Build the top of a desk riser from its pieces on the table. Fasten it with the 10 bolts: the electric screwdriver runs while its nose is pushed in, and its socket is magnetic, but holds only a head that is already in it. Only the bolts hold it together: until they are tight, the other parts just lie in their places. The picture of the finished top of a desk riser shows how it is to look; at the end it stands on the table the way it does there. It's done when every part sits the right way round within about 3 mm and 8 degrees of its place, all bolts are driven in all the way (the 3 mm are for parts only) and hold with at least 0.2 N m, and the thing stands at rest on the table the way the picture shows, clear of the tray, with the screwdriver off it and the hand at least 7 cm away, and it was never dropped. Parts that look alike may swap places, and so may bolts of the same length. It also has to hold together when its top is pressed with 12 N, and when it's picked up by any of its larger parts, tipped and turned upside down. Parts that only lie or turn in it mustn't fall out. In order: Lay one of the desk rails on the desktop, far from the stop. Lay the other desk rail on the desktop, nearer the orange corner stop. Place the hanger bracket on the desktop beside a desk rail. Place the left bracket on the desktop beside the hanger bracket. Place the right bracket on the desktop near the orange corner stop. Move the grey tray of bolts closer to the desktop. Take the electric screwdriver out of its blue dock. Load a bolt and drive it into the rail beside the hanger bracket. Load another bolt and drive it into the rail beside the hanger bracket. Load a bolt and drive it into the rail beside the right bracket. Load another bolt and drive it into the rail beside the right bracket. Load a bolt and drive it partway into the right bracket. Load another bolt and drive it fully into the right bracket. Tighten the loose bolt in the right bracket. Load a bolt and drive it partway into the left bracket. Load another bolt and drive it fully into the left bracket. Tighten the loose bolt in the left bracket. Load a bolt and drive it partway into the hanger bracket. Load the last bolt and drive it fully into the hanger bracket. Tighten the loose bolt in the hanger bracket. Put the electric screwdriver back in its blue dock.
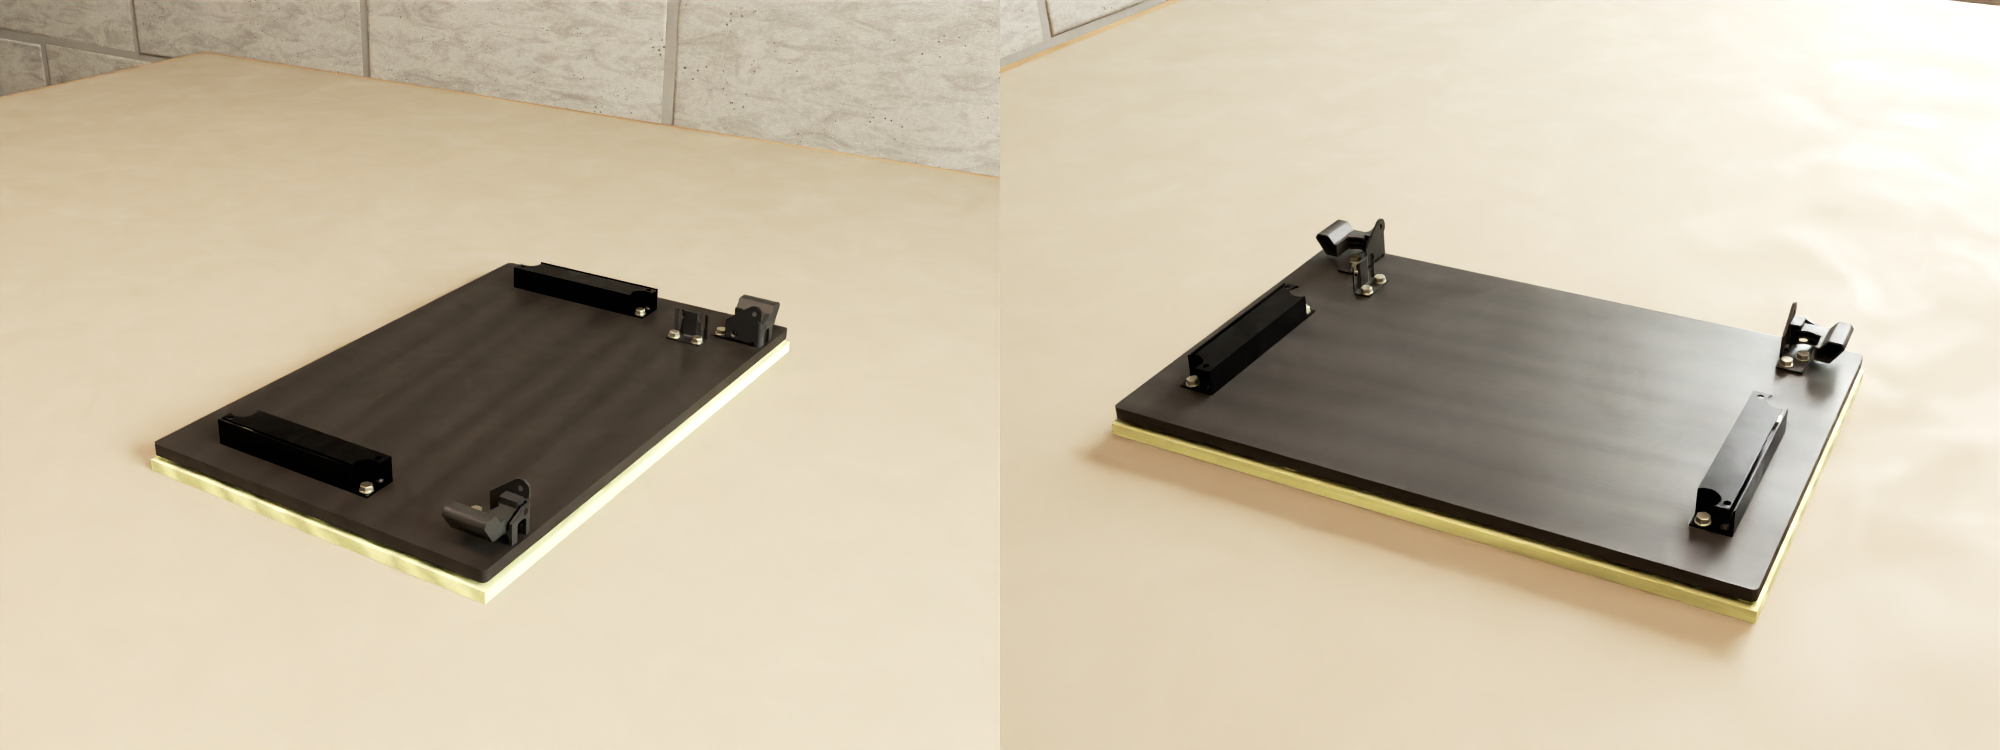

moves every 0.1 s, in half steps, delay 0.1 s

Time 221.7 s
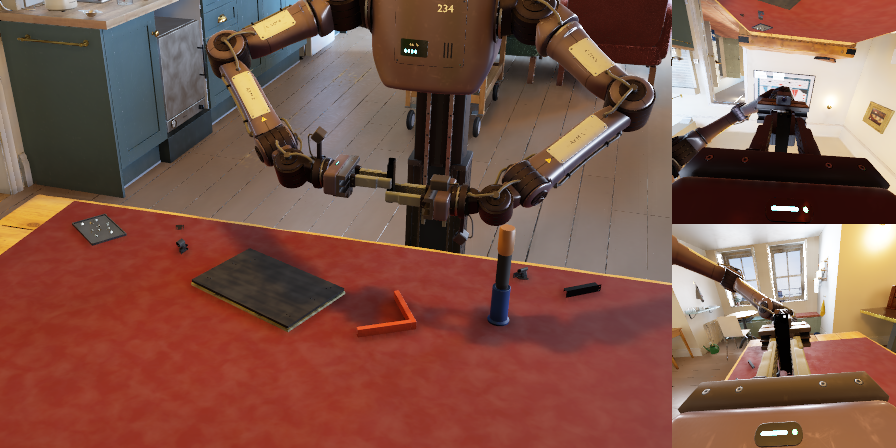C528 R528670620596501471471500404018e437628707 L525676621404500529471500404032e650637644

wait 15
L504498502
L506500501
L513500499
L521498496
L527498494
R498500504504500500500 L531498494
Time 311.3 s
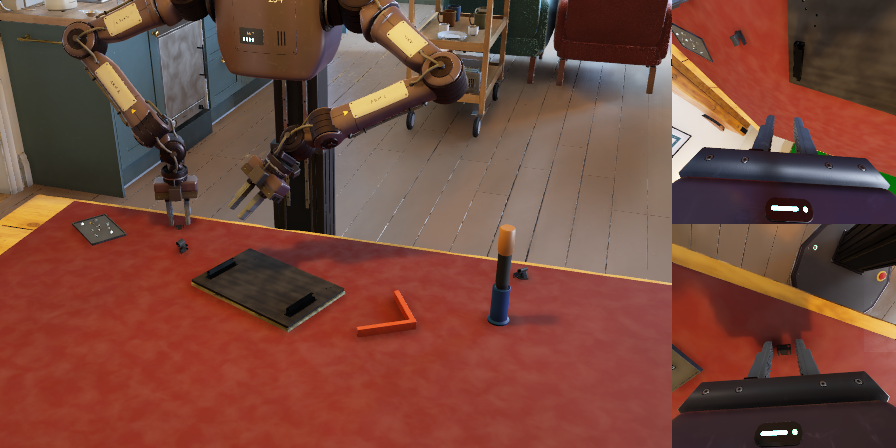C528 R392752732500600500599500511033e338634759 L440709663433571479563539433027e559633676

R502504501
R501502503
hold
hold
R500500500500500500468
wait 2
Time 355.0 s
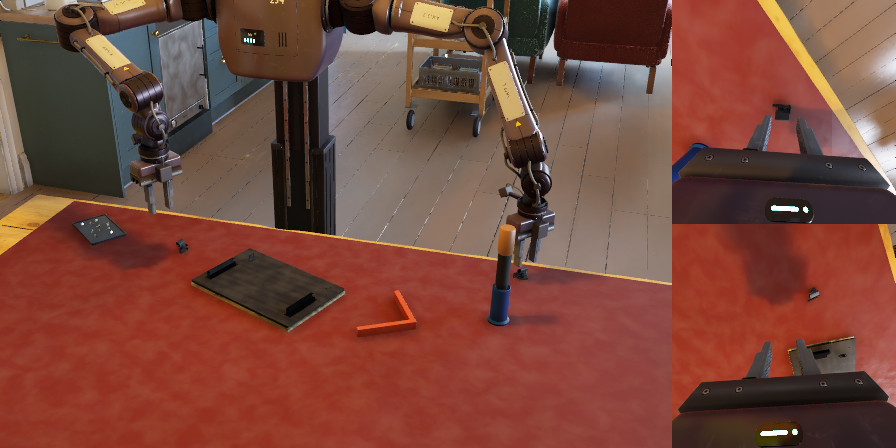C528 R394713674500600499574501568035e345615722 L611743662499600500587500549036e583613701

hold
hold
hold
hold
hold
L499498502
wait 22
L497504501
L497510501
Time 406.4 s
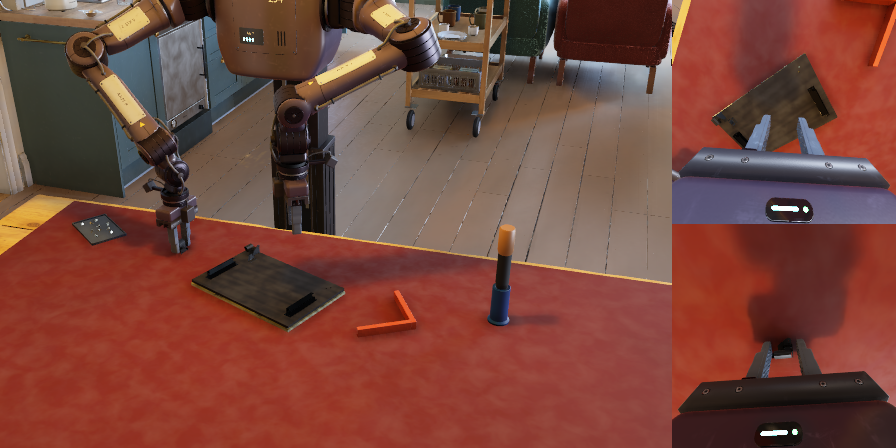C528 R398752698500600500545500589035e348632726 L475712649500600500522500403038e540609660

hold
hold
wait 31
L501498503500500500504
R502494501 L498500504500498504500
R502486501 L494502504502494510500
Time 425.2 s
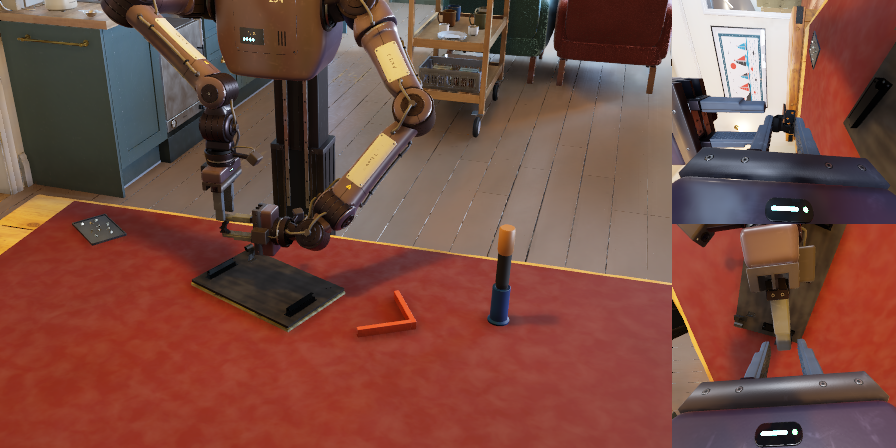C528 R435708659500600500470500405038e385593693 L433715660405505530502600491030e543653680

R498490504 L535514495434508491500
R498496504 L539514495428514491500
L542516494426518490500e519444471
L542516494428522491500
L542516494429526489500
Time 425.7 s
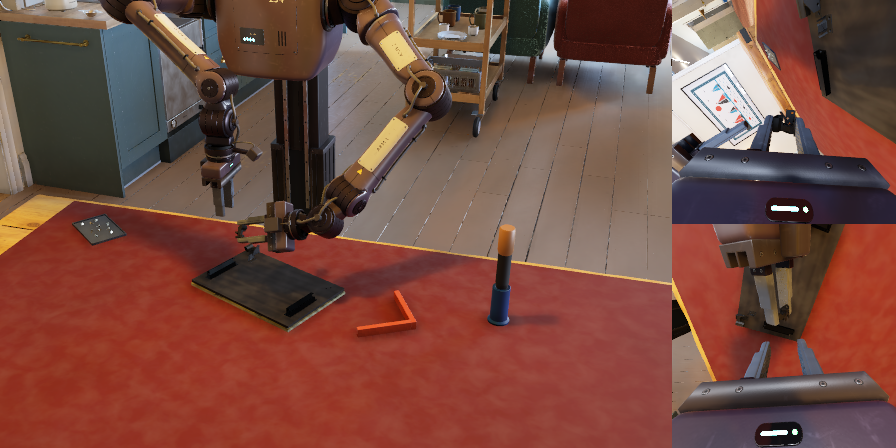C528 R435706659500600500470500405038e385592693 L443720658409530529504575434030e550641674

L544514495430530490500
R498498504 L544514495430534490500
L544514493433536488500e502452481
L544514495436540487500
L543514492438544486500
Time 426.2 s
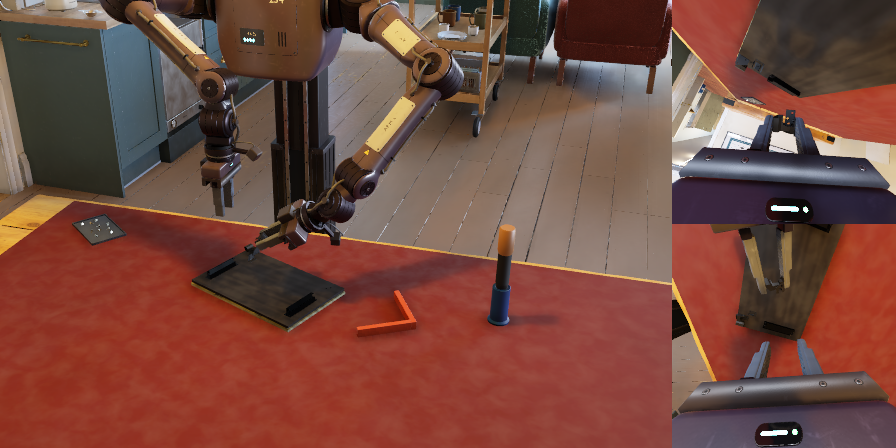C528 R435706659500600500470500405038e385592694 L456724656421556525483519403030e554627670

L543514492441548485500e499472493
L544514495444550484500e504482500
L546514494446552483500e503486499
L544514493449556482500e498486495
L545512491451558481500e497490497
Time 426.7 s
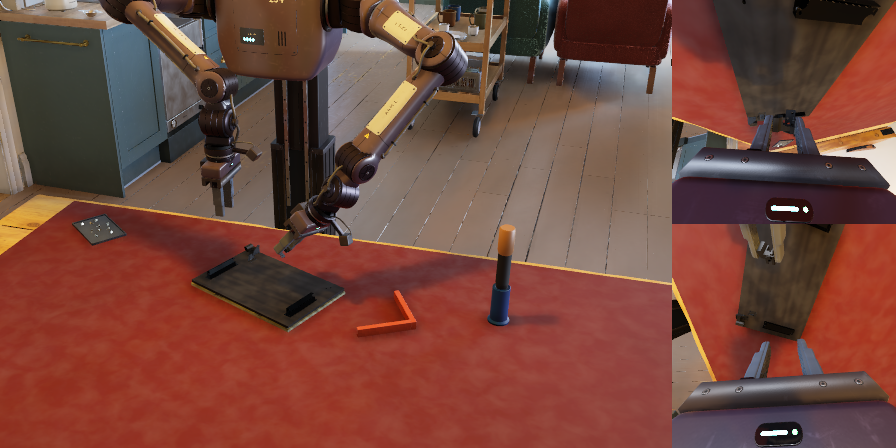C528 R435706659500600500470500405038e385591693 L468729653441578519441473424030e555619669

L544512495456562481500
L544510493460564481500e487488490
L546510494464564478500e489494491
L546510494466566477500e490500493
L547510492471568477500e490506493
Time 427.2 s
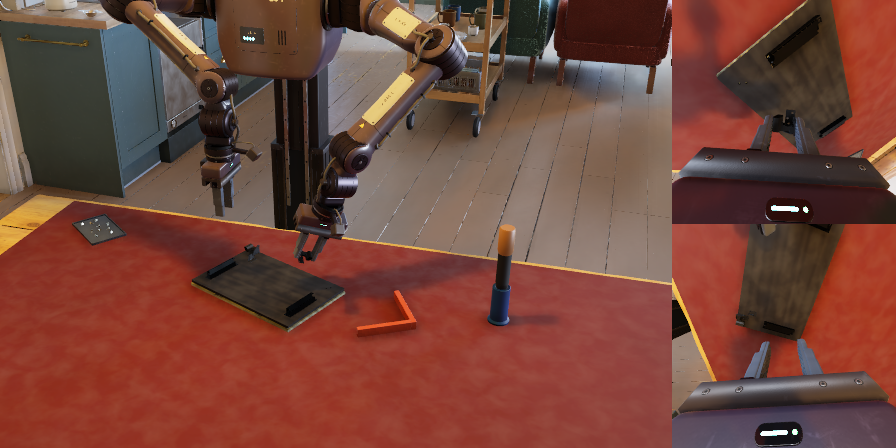C528 R434706659500600500470500405038e385591693 L481732650466593511407468484030e554615667

L547510492475568476500
L544512493480566476500e479502489
L540514493484560476500e480512491
L532524496487548479500
L522532499491536485500e481524494
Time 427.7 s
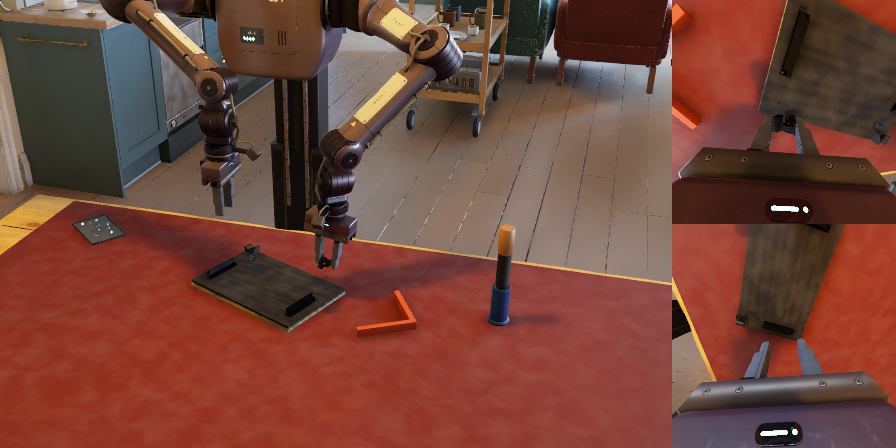C528 R434706659500600500470500405038e385591693 L494736647492600503413492548030e551616666

L511536500497520492500
L504536502499508497500
L501524503
L500514504
hold
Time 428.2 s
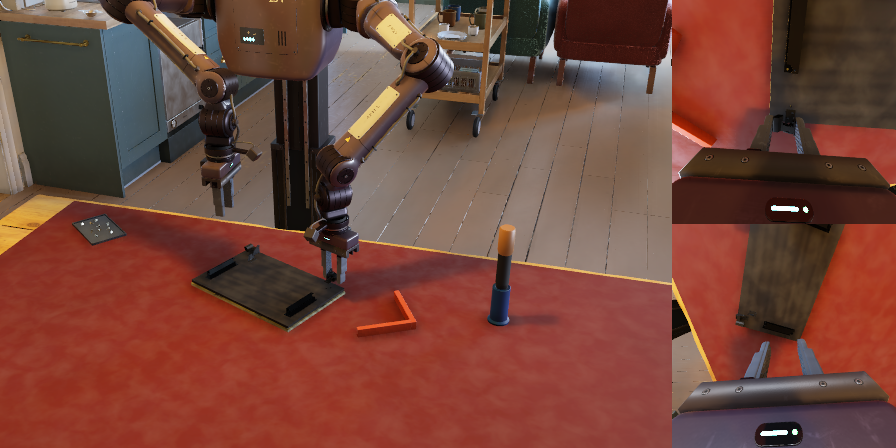C528 R434706659500600500470500405038e385591693 L497745647500600500423500564030e547622665

hold
L499498502
hold
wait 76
L499500502
L498504499
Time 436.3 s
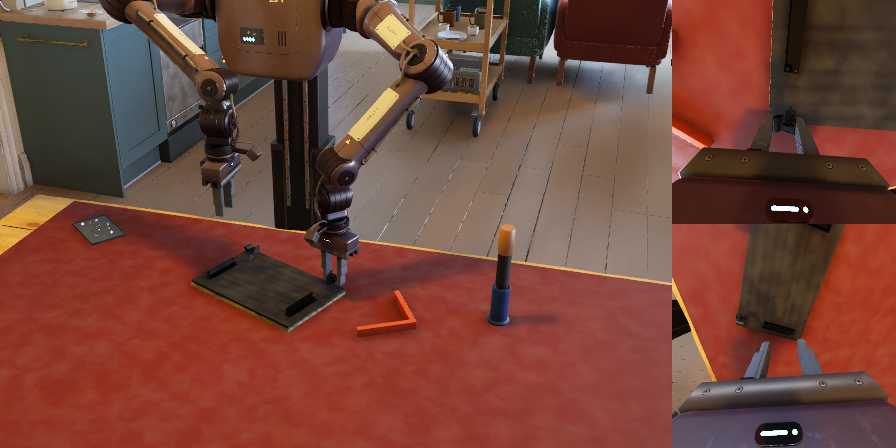C528 R435706659500600500470500405038e385591693 L497746647499600500423500563030e547622665

L496508498500498500500
L496510498
L498510499
L500506500
L499502502
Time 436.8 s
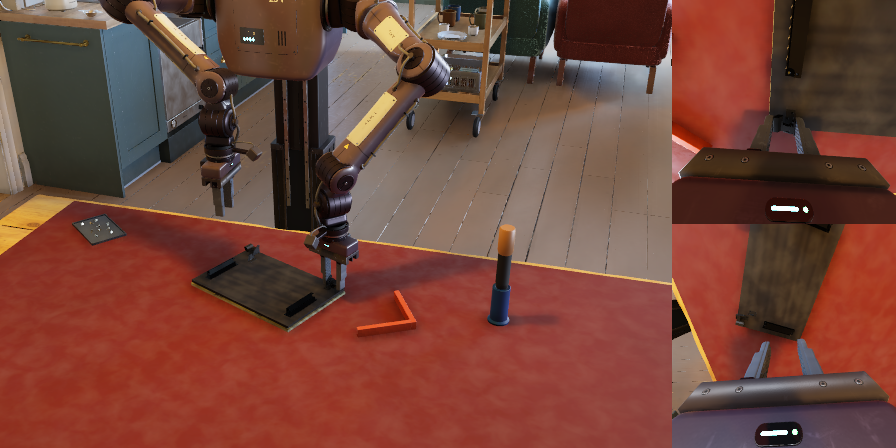C528 R434706659500600500470500405038e385591693 L497749646500600500422499563030e545624664

L499502502
hold
hold
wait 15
L499502502498500499514
L499502502498500499512
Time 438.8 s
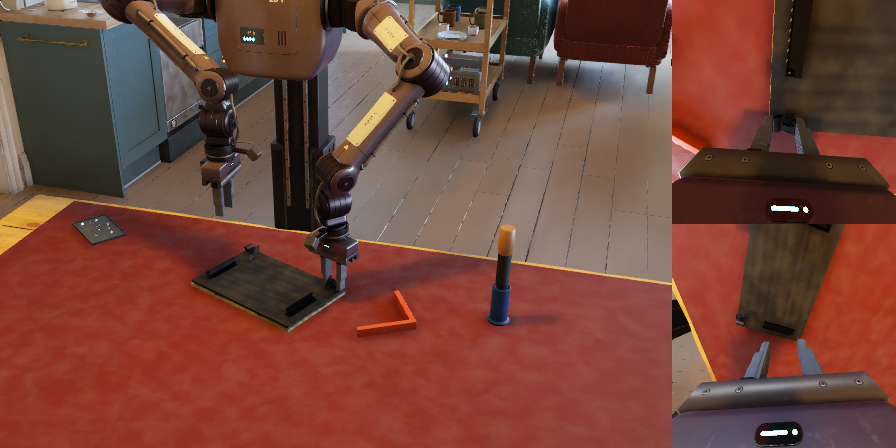C528 R434706659500600500470500405038e385591693 L497749646500600500422500563030e545624664

hold
hold
hold
hold
hold
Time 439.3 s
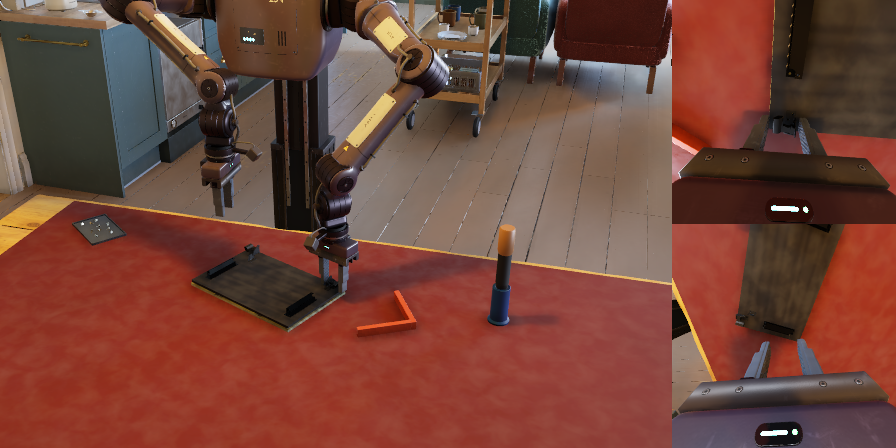C528 R434706659500600500470500405038e385591693 L497749646500600500422500563042e545625664

hold
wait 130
R493500506500500500540 L499494502
R486502512500502500540 L499486502
R471508522500506500540 L499474502
R452514536498508499540 L496460500
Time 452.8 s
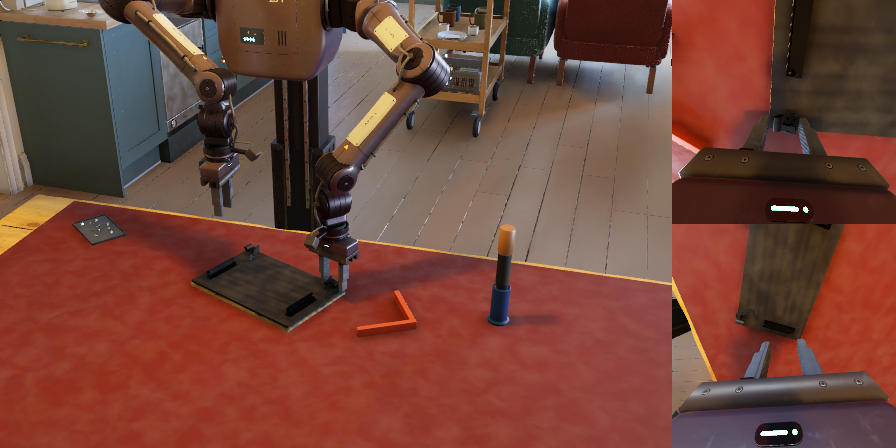C528 R433707660500600500470500405038e384591694 L497748646500600500422500563042e545624664

R435518548501510498540 L494452498
R422522555501514498540e427518534 L492452494
R418524558500516500529e410540546 L492460492
R418526558500516500500e405556559 L491472492
R418526558500516500500e412552567 L493484495
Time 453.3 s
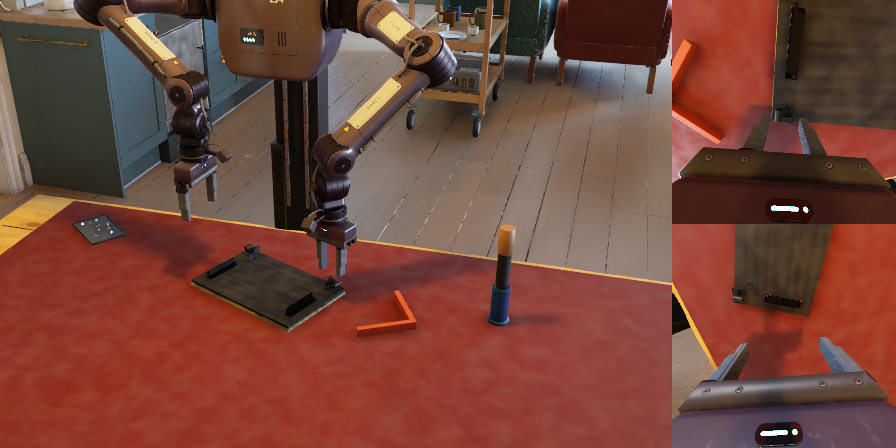C528 R413713674501600500458500409110e359599706 L495736644500600499422500563042e549618664

R417526560500516500500e420546574
R418524558500516500500e427542584
R417526562500516500500e436536588 Le493500497
R417526560500514500500
R418526558499514502500e457522590 L498498499500500500500
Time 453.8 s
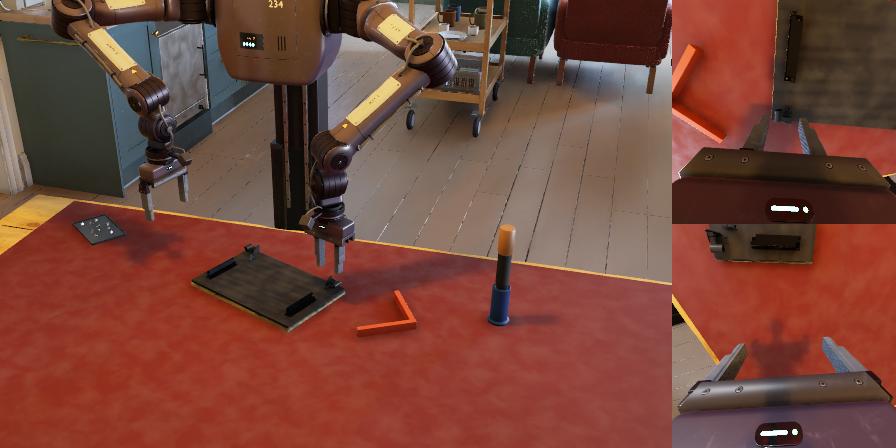C528 R393719689501600500445500416110e343608725 L495735644500600500422500563042e549618664

R417528560499516502500
R418526558500516500500e472516595
R421526557500516500500
R419526561500516500500
R418526558500516500500
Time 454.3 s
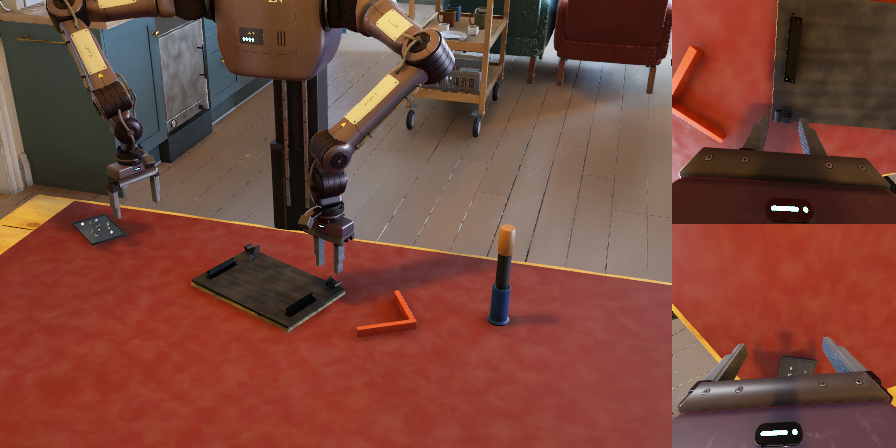C528 R370727704500600500434500425110e333612752 L494735643500600500422500563042e548617664

R419526556500516500500e497506573
R420526555500514500500
R422524555500514500500
R430526550499514502500
R443534541499512502500
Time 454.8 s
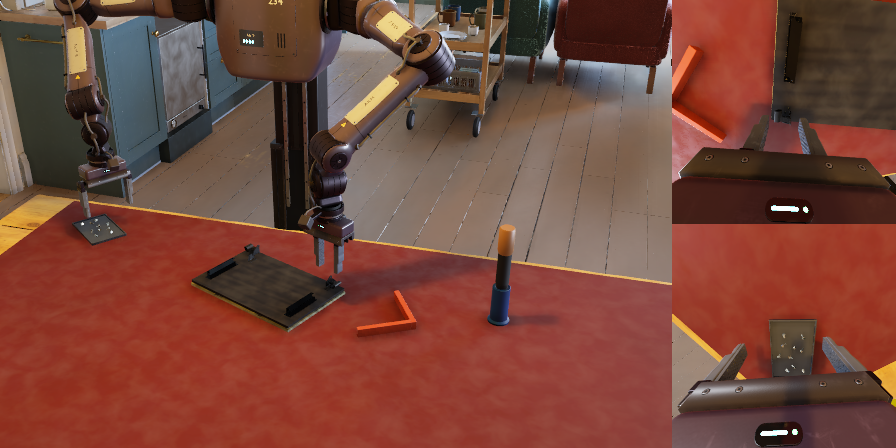C528 R347735720501600500424500436110e333612772 L494735643500600500422500563042e548618664

R461538529500508500500
R479536517
R492530508
R500522504
R504512502
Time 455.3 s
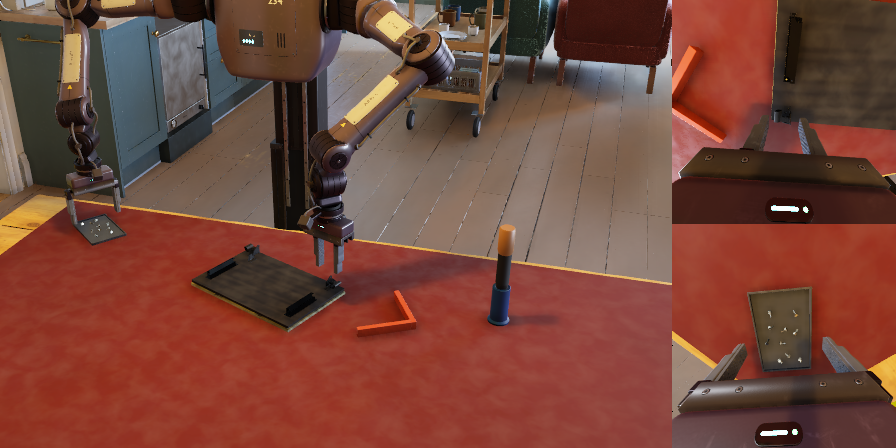C528 R337745727500600500420500440110e333614772 L494735643500600500422500563042e548618664

hold
hold
hold
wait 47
R502500501
R502506501
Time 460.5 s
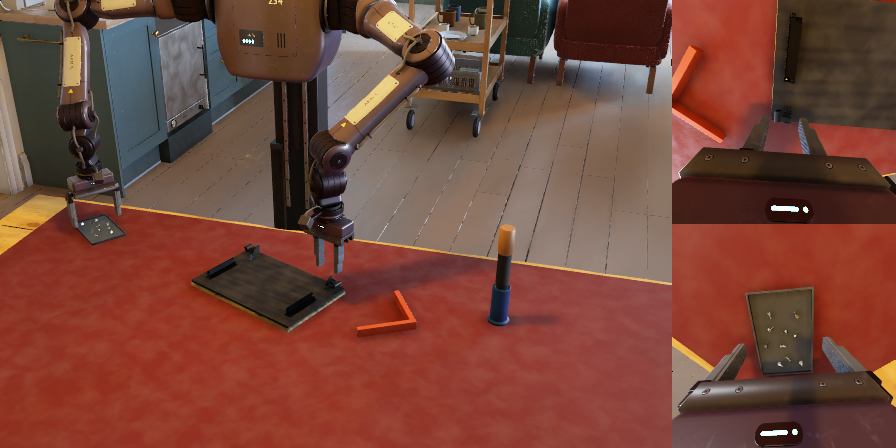C528 R337746727500600499420500440110e333615770 L494735643500600500422500563042e548618664

R503514499
R503520499
R502522501e502518486
R502520501
R501514503
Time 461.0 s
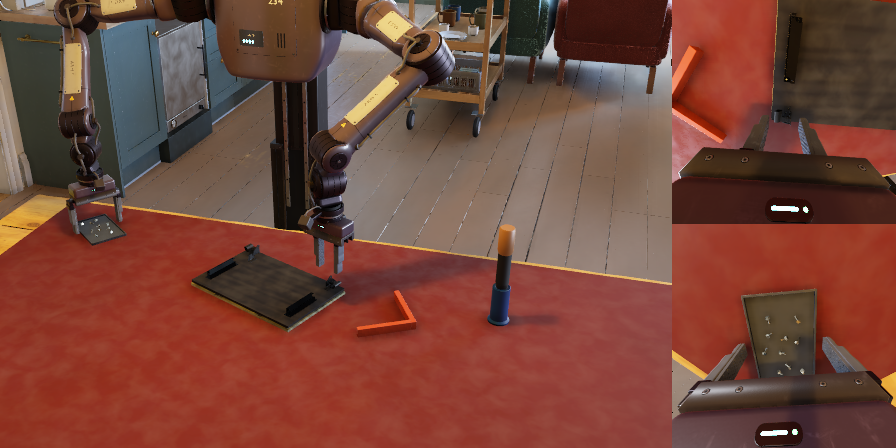C528 R337751727500600500420500440110e333617767 L494735643500600500422500563042e548618664

R502508501e502512496
hold
R501500503
hold
R502498501500502500460
R502498501500502500460
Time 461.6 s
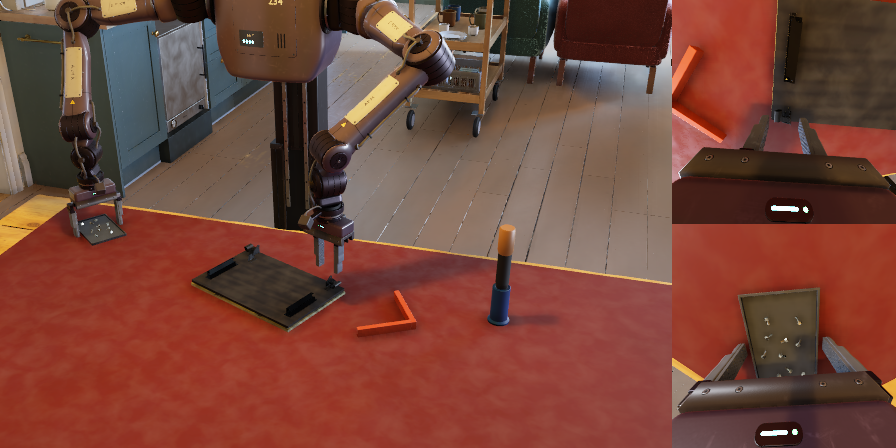C528 R337753727500600499420500440110e333619767 L494735643500600500422500563042e548618664

R502498501500500500460
hold
R502498501500500500460
R502498501499500502490
R502498501499500502490
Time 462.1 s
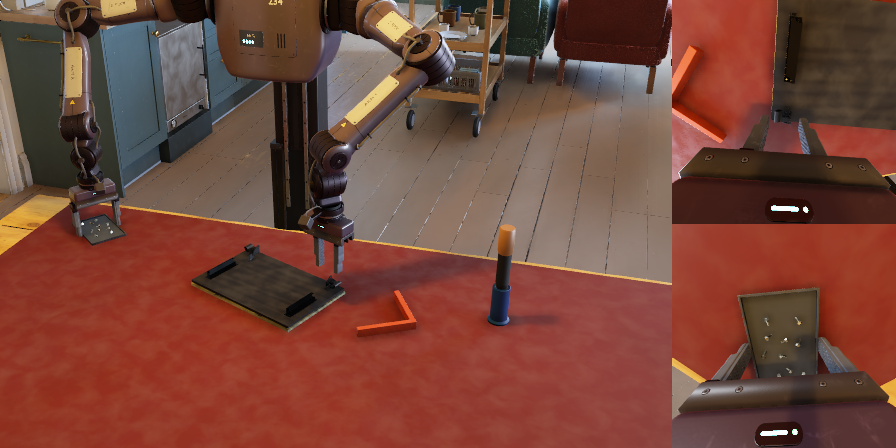C528 R337753727500600500419500441096e333619767 L494735643500600500422500563042e548618664

R502498501500500500490
hold
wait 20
R502496501
R502492501
R502484501
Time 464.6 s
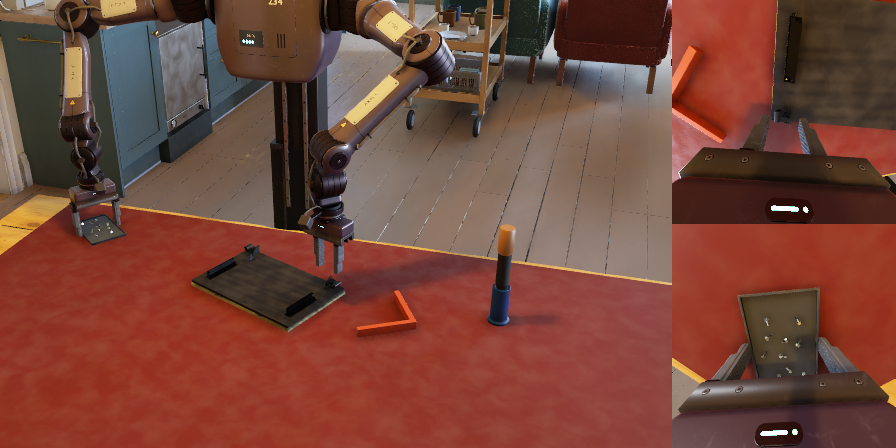C528 R337753727500600500419500441096e333619767 L494735643500600500422500563042e548618664

R502474501 L504498502
R504462500
R507458499499502502500
R513462495500504500500
R519464491500508500500
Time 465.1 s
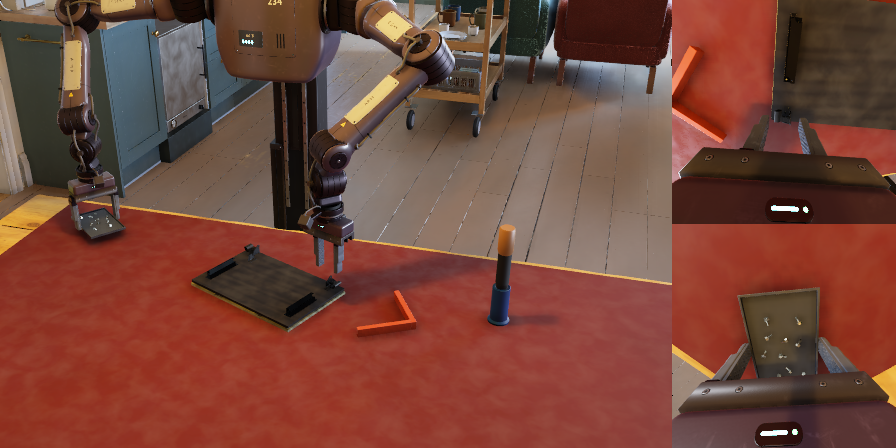C528 R338747727500600500419500441096e333616771 L494735643500600500422500563042e549618664

R525464487500512500500
R532464488500512500500
R538468482500516500500
R546472479500520500500
R552478475500522500500
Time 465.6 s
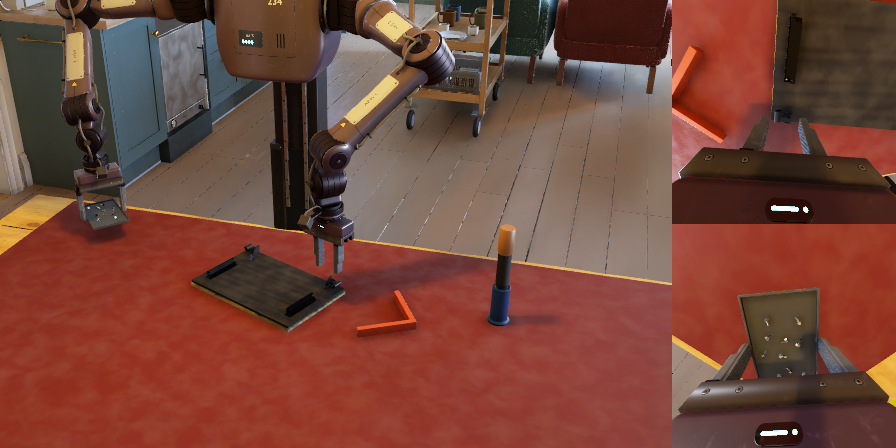C528 R345740723500600500413500451096e333615773 L494735643500600500422500563042e549618664

R558484471498524499500
R563488471500526500500
R568492468500526500500
R570492465500526500500
R567492466500528500500
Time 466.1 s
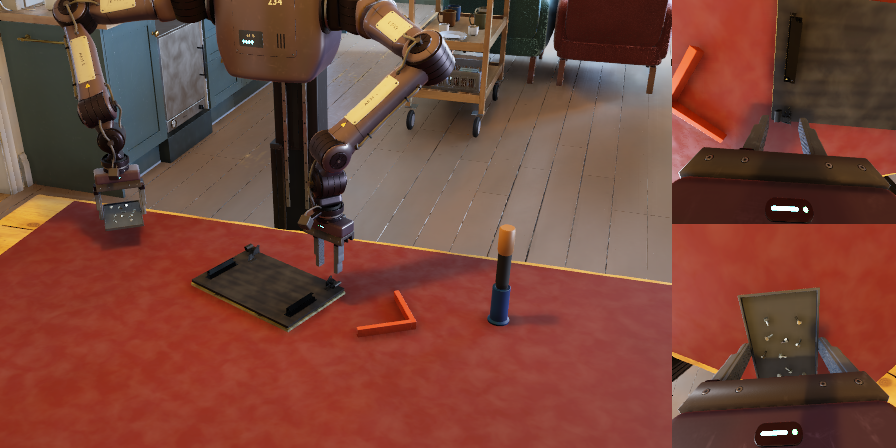C528 R362737714500600500403500476096e333619761 L494735643500600500422500563042e549618664

R567492466498528499500
R565494469498528499500e513520440
R565494469500528500500
R565492465500528500500
R567494466500528500500
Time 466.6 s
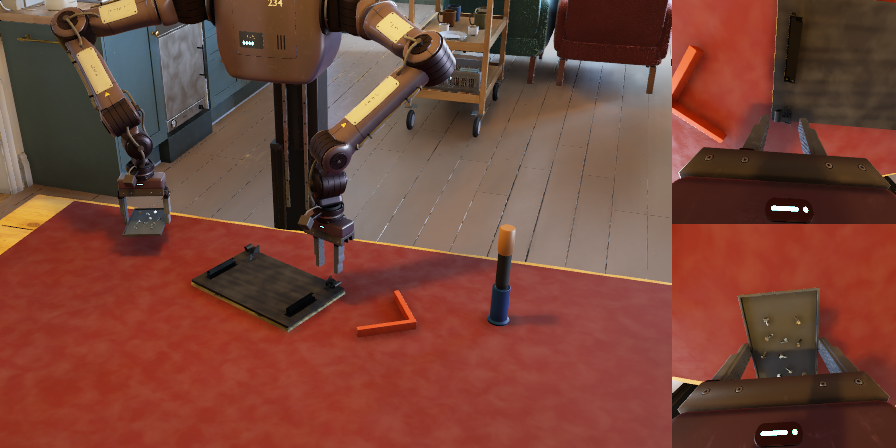C528 R380737704501600500400501503096e336626746 L494735643500600500422500563042e549618664

R564494467499528502500
R562496472500526500500
R557498474498522499500
R546502479498520499500
R540504483500518500500
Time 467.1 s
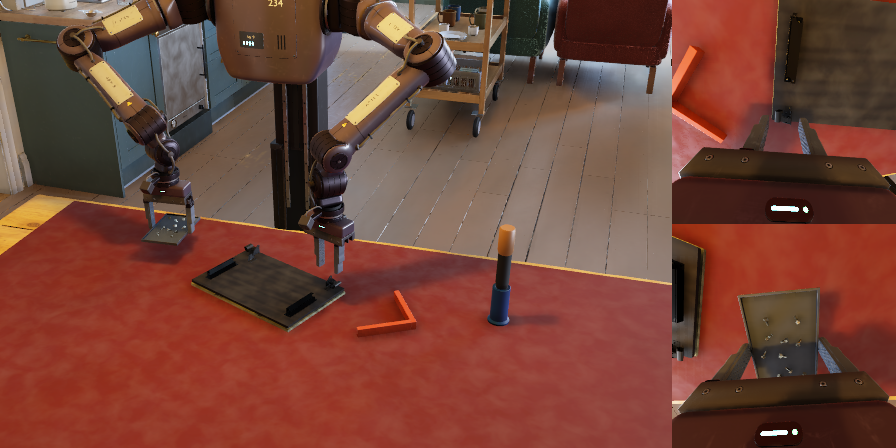C528 R395738696500600500403500526096e342631734 L494735643500600500422500563042e549618664

R532508486500514500500
R530510487500512500500
R521514492500508500500
R513518495498506499500
R507520499
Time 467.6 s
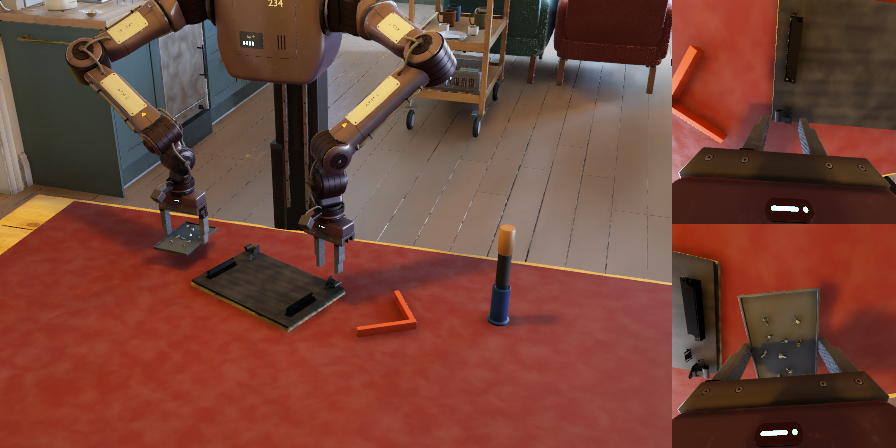C528 R404742691500600500408500539096e349637727 L495735643500600500422500563042e549618664

R501520503
R500518500
R499518502
R501514503
R501510503
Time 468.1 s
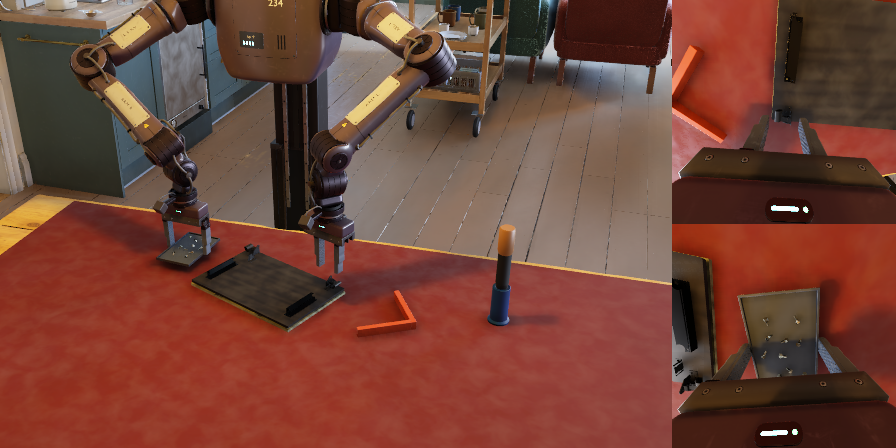C528 R405750691501600499408501540096e351641727 L495735643500600500422500563042e549618664

R500506500
R501504503
R501502503
hold
R499496502
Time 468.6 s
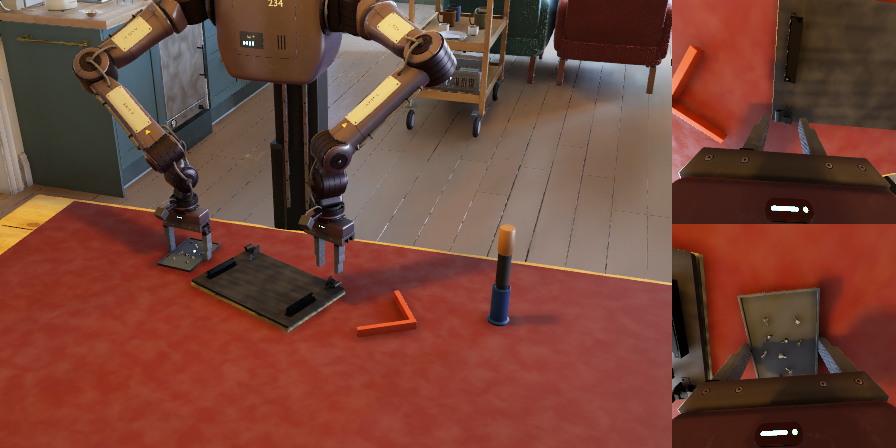C528 R405753691501600499408501540096e352642726 L495735643500600500422500563042e549618664

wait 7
R501494503500500500514
R501500503
hold
hold
hold
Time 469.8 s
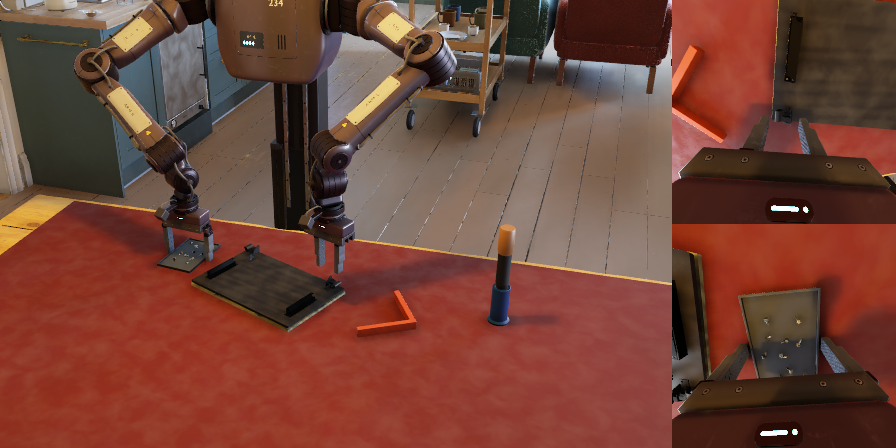C528 R405753691500600500408500540110e352643726 L495735643500600500422500563042e549618664

hold
hold
R499498502
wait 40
L500498500500500500520
R499494502 L500498491
R499486502 L496496479
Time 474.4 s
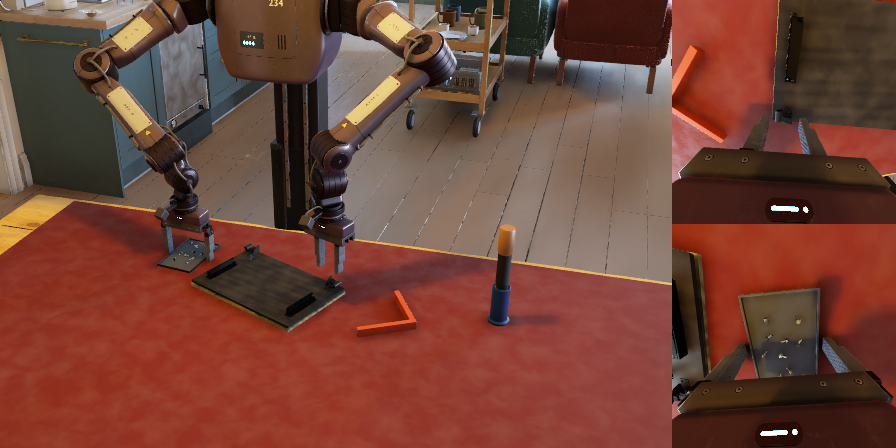C528 R405753691501600500408501540110e352643726 L495735643500600500422500563042e549618664

R498474504 L495492456500498500500
R498464506 L495490437
R494452508 L502486425500498500500
R488444512 L514482423500496500500
R486448518 L534474436500494500500
